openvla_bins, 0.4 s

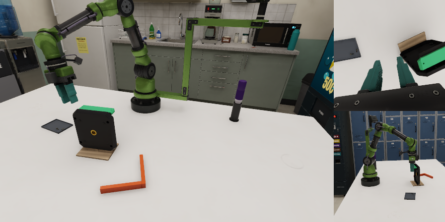R -376 -45 702, 15 91 39, 92 1 -40, 33. Camera 468, 3 -88 -47

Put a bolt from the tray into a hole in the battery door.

112 140 141 131 75 109 66
